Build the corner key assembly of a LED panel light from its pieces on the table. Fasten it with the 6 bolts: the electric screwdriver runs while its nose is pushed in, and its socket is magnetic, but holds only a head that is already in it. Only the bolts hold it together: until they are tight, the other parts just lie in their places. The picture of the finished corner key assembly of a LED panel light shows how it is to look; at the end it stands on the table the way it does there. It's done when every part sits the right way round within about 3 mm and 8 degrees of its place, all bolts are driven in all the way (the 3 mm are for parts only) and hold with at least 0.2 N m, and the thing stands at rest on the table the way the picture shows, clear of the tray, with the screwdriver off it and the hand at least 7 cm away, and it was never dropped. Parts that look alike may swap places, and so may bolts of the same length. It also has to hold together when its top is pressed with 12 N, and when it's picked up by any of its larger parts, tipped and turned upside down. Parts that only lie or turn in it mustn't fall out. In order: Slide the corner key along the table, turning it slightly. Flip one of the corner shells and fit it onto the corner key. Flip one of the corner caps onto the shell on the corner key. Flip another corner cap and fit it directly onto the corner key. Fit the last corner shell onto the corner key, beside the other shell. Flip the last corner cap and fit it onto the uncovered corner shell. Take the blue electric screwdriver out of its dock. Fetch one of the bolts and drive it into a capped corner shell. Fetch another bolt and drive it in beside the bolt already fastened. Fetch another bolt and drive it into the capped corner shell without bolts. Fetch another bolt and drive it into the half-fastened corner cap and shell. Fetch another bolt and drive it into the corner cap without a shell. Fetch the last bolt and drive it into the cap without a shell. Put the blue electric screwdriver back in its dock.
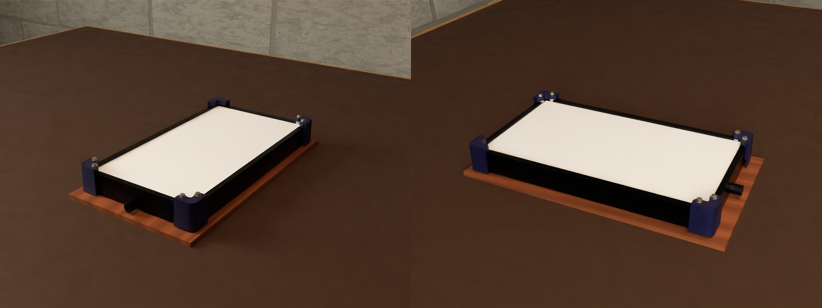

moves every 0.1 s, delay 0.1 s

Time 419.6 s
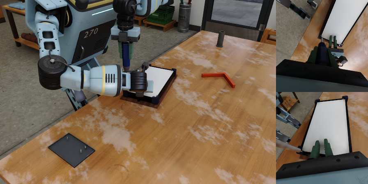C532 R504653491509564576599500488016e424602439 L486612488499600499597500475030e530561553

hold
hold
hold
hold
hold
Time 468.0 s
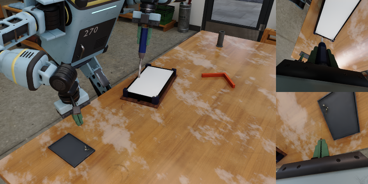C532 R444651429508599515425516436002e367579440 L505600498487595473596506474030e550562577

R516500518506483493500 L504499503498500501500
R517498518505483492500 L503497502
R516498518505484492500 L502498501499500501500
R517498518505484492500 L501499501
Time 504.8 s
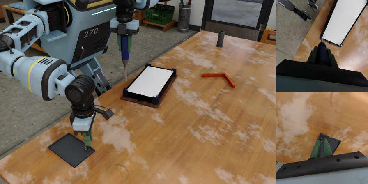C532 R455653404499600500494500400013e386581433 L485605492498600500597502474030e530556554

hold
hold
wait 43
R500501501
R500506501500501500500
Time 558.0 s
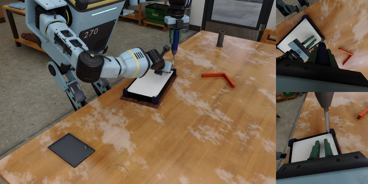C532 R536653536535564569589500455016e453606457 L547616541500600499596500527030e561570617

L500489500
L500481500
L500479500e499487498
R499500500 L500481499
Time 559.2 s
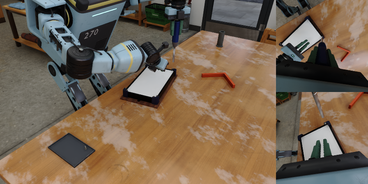C532 R526645521532571562578517440011e444595446 L547605541500600499596500527030e560564616

R478501464499512514500
R477503464499513514500
R478501465499513513500
R477501465498513512500
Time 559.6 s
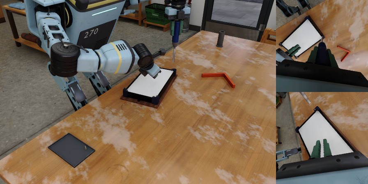C532 R517645507529578556562529427011e436591441 L547605541500600499596500527030e560564616

R477502465498513512500
R477502465498513512500
R477501464498514512500e477487491
R477500464498515512500
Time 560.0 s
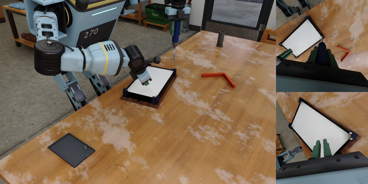C532 R507646492525584548540537416011e425586436 L547605541500600499596500527030e560564616

R477501464498514511500
R478501464497514510500
R478501464497515510500
R478501464497515510500
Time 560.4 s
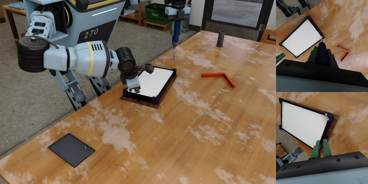C532 R497646476521589540514538409011e414582433 L547605541500600499596500527030e560564616

R478502463497515510500e480490498
R478502464497516509500
R478502464496516509500
R477502464496516509500
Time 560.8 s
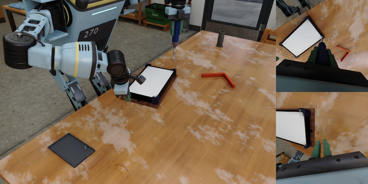C532 R486647458516594530483533407011e403578432 L547605541500600499596500527030e560564616

R477500464496516508500
R477500464496516508500
R477501464496516507500
R477501464496516507500
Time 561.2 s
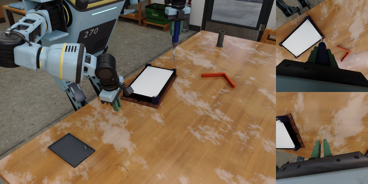C532 R476647442511597522457525413011e394577432 L547605541500600499596500527030e560564616

R477501464495517507500e486494501
R478500464495517506500
R478500464495516505500
R478500463494516505500
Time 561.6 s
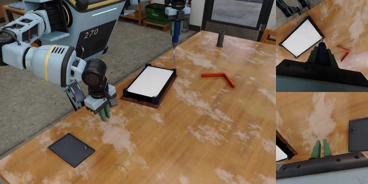C532 R467647428507599514437515424011e389576433 L547605541500600499596500527030e560564616

R477501464494517505500
R478502466495516505500
R481503471495514504500
R484505476496511503500
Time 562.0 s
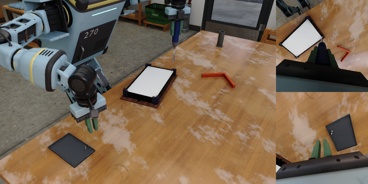C532 R456648411502600504418503443011e384576434 L547605541500600499596500527030e560564616

R488506482497508502500
R492507488497506501500
R496507494498504500500e500498500
R498507497
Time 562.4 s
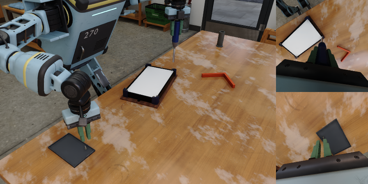C532 R452651406500600500413500451011e383577434 L547605541500600499596500527030e560564616

R500506499
R499505500
R500503500
R500502500
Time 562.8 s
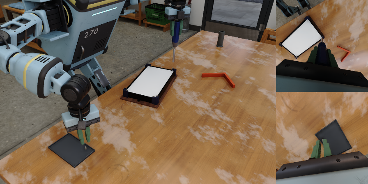C532 R452653405500600500412500452011e383576434 L547605541500600499596500527030e560564616

hold
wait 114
R500501500500501500503
R499504500500503500500
R499506499500506500500
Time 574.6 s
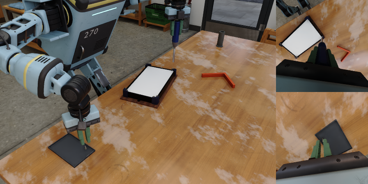C532 R452654405500600500412500452013e384577434 L547605541500600499596500527030e560564616

R499507499500508500500
R499509499500508500500
R499510499500506500500
R500510499500504500500
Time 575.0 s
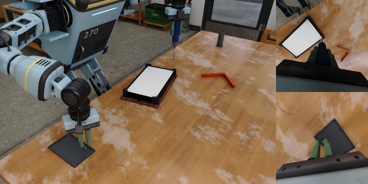C532 R452658405500600500407500463014e384578434 L547605541500600499596500527030e560564616

R500509499
R500507500
R500505500
R500504500
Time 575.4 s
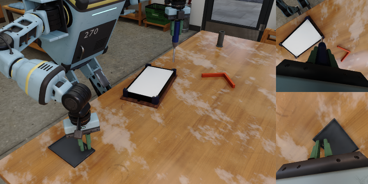C532 R452661404500600500406500465014e385579433 L547605541500600499596500527030e560564616

R500503500
R500502500
R500502500500500500497
hold
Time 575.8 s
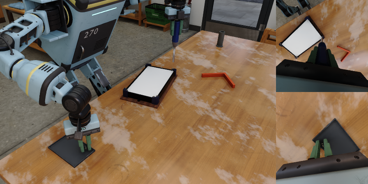C532 R452662404500600500406500465014e385579433 L547605541500600499596500527030e560564616

R499502500500500501497
hold
R498502499500500500497
hold
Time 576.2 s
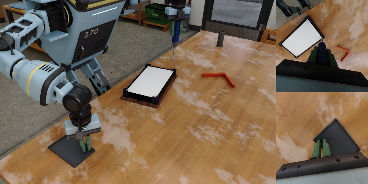C532 R452662405500600500406500465008e386579433 L547605541500600499596500527030e560564616

hold
hold
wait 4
R496501498
R492500494
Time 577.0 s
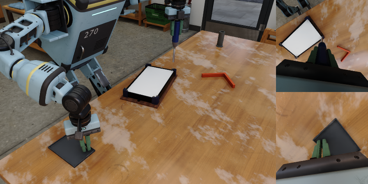C532 R452662404501600500406501465006e386579433 L547605541500600499596500527030e560564616

R489500491
R490500492
R493500494
R496501496
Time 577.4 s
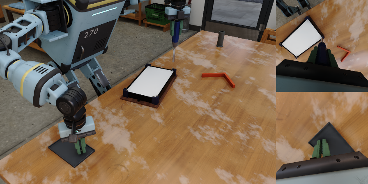C532 R448662401500600500406500465006e383579434 L547605541500600499596500527030e560564616

R498502498500500500509
hold
hold
hold
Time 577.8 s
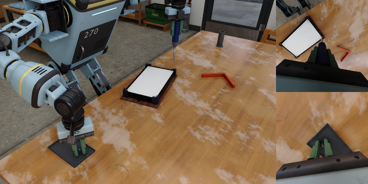C532 R447662400500600500406500465015e383580434 L547605541500600499596500527030e560564616

R500496500
R500490501
R499486503
R497485508
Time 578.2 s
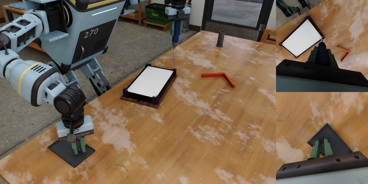C532 R447660401500600500406500465015e382579434 L547605541500600499596500527030e560564616

R496487510
R497490508
R498493506
R499496504
